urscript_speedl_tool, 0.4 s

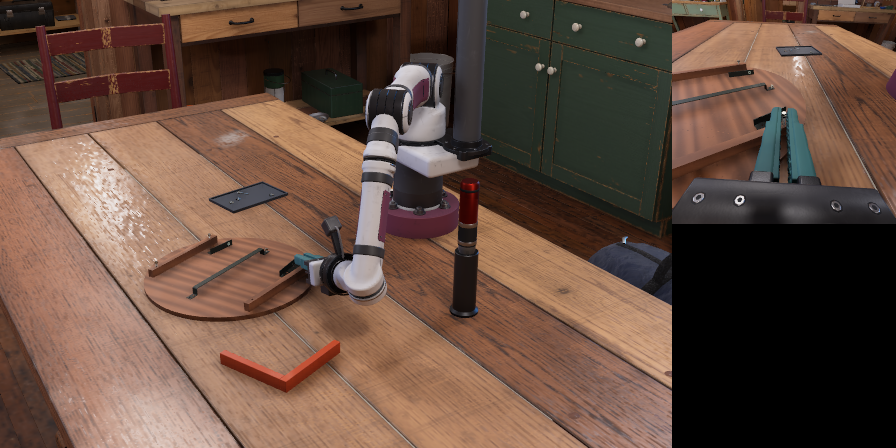R -70 706 1400, -43 27 87, 90 5 43, 6. Camera 1509, -1 41 91, 100 2 0

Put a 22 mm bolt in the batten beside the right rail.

speedl(in_tool([-0.013, 0.001, 0.002, 0.00, 0.03, 0.01]), a=5)
rq_move(253)
